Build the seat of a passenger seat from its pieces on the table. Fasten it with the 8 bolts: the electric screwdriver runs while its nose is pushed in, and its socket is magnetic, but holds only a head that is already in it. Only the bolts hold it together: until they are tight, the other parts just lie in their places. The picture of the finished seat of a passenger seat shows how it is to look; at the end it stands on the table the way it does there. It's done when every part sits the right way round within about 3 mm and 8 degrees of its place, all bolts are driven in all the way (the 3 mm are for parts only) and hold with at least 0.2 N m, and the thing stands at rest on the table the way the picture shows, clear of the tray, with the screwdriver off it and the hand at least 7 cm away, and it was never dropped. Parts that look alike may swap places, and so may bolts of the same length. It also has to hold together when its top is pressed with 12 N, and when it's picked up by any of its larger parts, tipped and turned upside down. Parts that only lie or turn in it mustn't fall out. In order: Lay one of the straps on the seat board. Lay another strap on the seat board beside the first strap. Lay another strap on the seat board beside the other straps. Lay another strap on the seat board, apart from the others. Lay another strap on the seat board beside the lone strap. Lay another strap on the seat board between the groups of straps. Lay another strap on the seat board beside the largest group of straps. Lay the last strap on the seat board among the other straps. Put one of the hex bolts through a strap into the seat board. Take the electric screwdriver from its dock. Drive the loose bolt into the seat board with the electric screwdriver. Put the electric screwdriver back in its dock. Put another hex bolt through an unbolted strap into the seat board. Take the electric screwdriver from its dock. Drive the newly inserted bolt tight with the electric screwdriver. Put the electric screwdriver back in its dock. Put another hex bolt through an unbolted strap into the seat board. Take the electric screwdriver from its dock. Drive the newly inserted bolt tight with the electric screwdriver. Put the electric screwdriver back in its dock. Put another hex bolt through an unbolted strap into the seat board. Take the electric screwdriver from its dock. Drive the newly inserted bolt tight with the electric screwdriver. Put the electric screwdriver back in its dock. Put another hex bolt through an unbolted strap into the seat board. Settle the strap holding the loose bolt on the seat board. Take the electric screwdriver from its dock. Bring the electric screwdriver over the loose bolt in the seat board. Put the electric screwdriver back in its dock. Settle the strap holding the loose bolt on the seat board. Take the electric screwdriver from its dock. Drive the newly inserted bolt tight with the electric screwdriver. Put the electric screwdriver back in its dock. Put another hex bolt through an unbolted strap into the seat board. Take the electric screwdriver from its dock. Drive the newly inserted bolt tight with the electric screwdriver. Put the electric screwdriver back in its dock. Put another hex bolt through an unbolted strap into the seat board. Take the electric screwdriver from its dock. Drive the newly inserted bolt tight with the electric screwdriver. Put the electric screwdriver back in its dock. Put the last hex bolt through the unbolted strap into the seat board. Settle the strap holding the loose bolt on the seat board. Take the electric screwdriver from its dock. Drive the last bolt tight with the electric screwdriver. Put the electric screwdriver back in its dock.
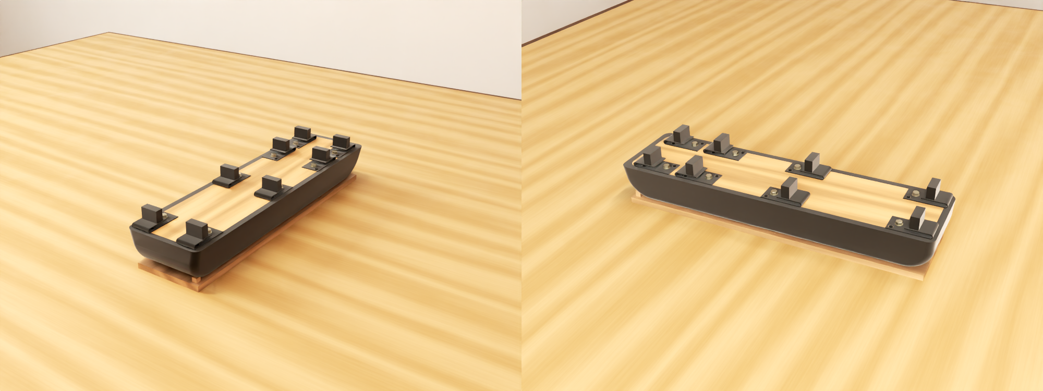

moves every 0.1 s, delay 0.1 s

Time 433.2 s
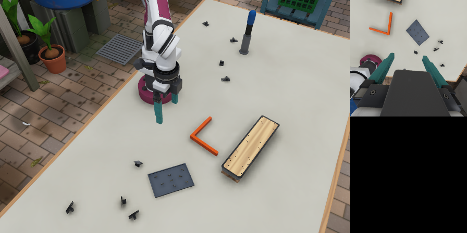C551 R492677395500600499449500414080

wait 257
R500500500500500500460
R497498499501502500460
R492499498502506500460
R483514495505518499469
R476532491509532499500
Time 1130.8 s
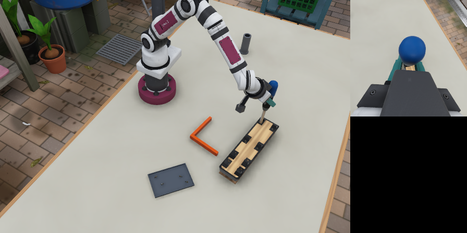C551 R587710434555576534553499415029

hold
R500503500
hold
R500504501
hold
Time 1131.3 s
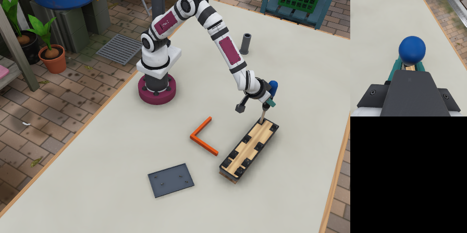C551 R587711434556576533553499415029

hold
R501503501
hold
R501504500
R500504500
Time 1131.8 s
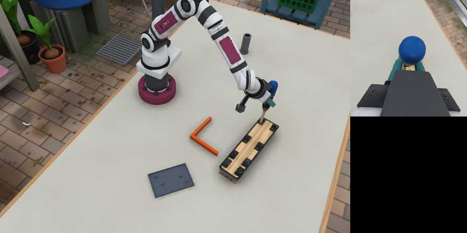C551 R587711435555576533553499415029

hold
hold
hold
hold
hold
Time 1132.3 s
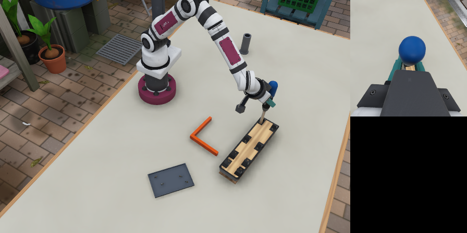C551 R587711434555576534553499415029

hold
hold
hold
hold
hold
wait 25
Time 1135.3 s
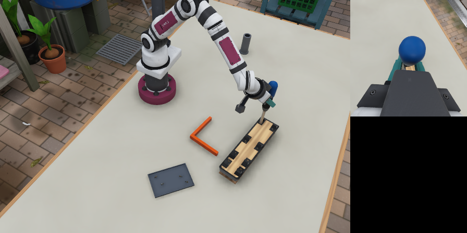C551 R587711434556576533553499415029

hold
hold
hold
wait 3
R500502500
R500500500
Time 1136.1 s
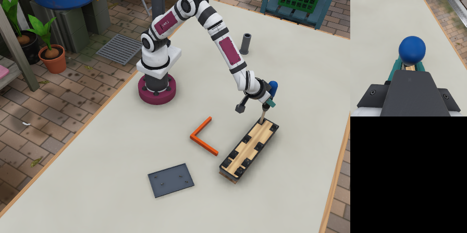C551 R587711434556576533553499415029

R500498500
R500498499
R500500498500500500500
R499500495502500499500
R497501492503500498500
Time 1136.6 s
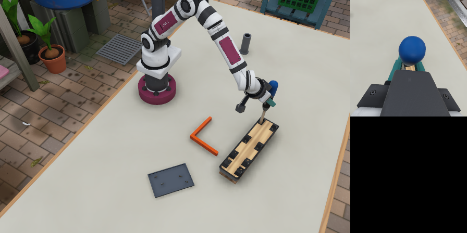C551 R587710434556575536553501415029

R496501489504501498500
R496502487506501498500
R495503486506501497500
R495503485506500497500
R495504484507500497500
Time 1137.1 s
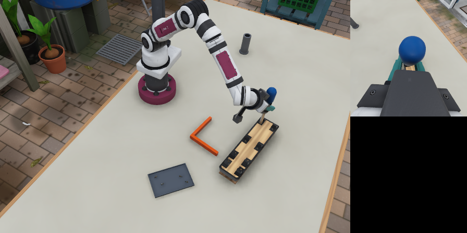C551 R585710429561564547553511416029

R495505484507501497500
R495505485507501497500
R495505487506501497500
R496505488506501498500
R496505489505501498500
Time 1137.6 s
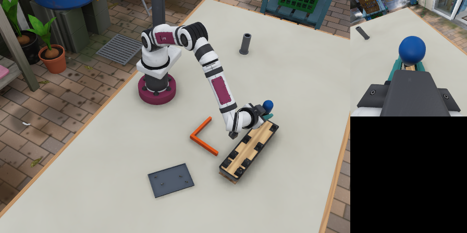C551 R582712422565548559555524420029

R497503492504501499500
R498502494503501499500
R500500497501500499500
R500499498
R500497498
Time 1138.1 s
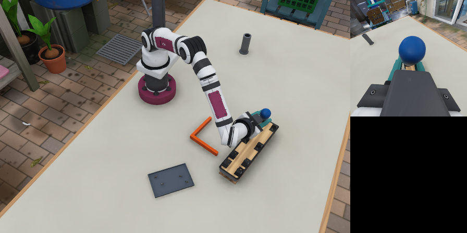C551 R581713419566541563556529422029

R500495497
R500495498
hold
hold
R500500500501500500500
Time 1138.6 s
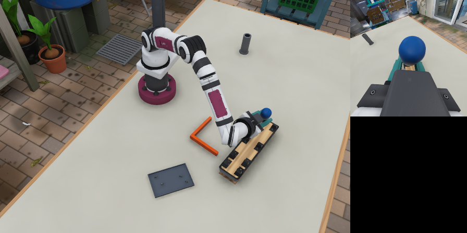C551 R581711418567541562556529422029

hold
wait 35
R500499500
R500495500
R500489499
R501483510499500501500
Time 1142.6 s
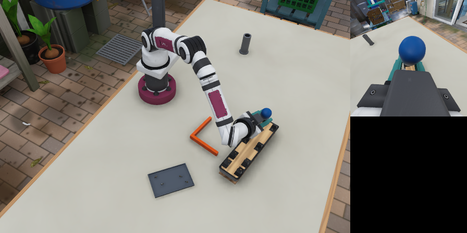C551 R581710418567541563556529422029

R502478529498499502500
R505478542498497503500
R507482547497495505500
R509486548496494506500
R510488549496495505500
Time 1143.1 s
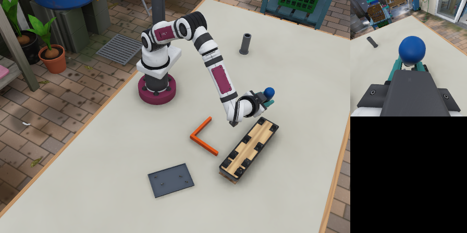C551 R585699439560549563557529423029

R509488550495495505500
R508488550495495505500
R506489551495495504500
R504490551495495504500
R504490551494496504500
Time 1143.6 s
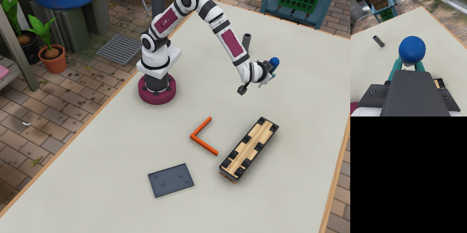C551 R589694464551560562560526425029

R505491551494496503500
R505491550495496502500
R504492548495496501500
R503492549494496501500
R501491552494497501500
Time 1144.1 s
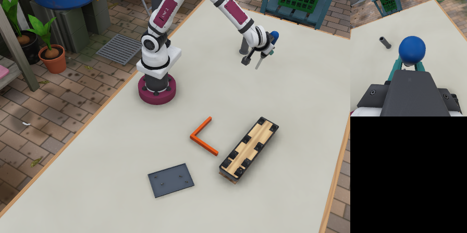C551 R592690494543570557565520426029

R500491553495497500500
R501491552495496499500
R501492552495496499500
R500494552496497498500
R499496551496497497500
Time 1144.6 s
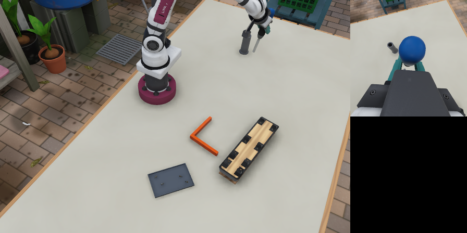C551 R593686522541576551569511428029

R499497548496497497500
R498499547497497497500
R497501548497497497500
R498505549497498497500
R498510549498498497500
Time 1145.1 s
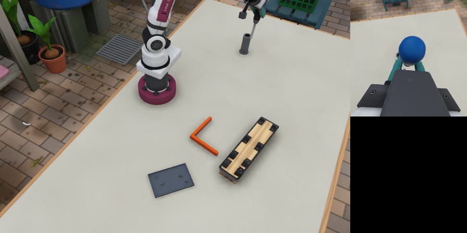C551 R592688549542578546572502431029

R499523538500498497500
R500539520
R501546508
R501544503
R501537501
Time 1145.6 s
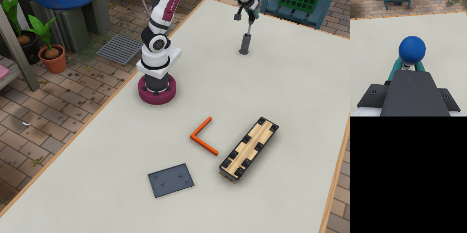C551 R593705560543577547573500432029

R500530500
R499524500
R499517499
R499510499
R499506499
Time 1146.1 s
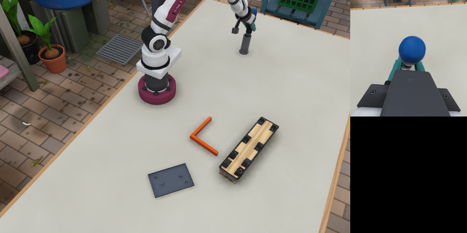C551 R593719560543577547573500432029

R500504499
hold
hold
hold
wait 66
R501500499499500500526
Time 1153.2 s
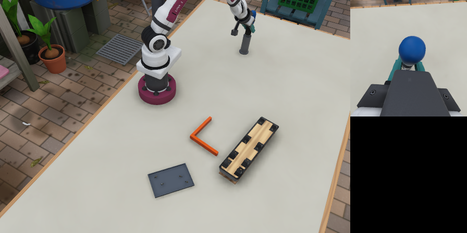C551 R592720560543577547573501432029

R501501499
hold
hold
hold
R496498496
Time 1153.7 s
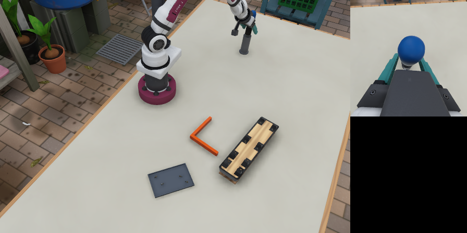C551 R592720560543577547574500432055

R489496490
R481491480
R474486470
R482486463500502501500
R500489461502505503465
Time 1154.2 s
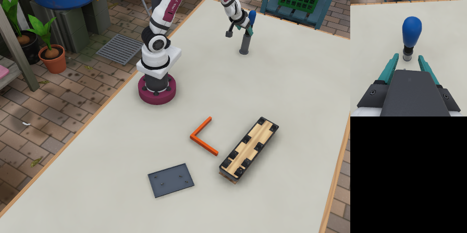C551 R584713545544577547572501430055

R512494458504510505500
R517498454506516507500
R517500451507520509500
R517502449509522510500
R515504448510524510500
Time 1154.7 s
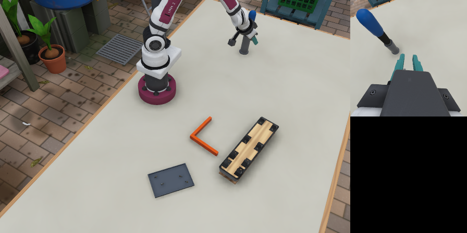C551 R592712519547577543544522413020

R513505448510525510500
R511505448511525510500
R509505448511526509500
R506504448512526509500
R504503448513526509500
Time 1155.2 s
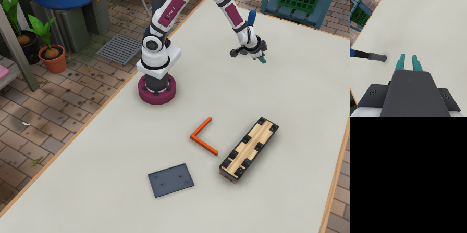C551 R596714494552576538501545410020

R500504448513527509500
R497505448513527508500
R494505448513527508500
R491505449514527508500
R488507450515527507500
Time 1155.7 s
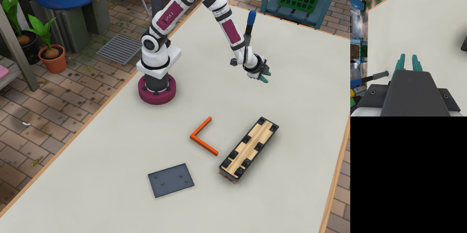C551 R593717466558575531454562437020

R486509451515527506500
R484509451515527506500
R483508449516527506500
R480507450516527505500
R476506452516527504500
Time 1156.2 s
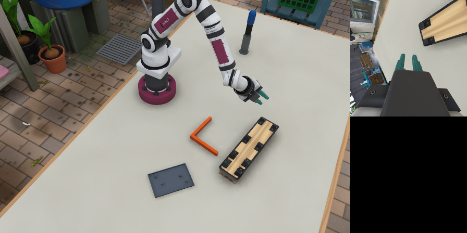C551 R582721437566572523427568494020

R473506454516527503500
R471507456517526503500
R470508458517526503500
R469508458517526502500
R466510459517526501500
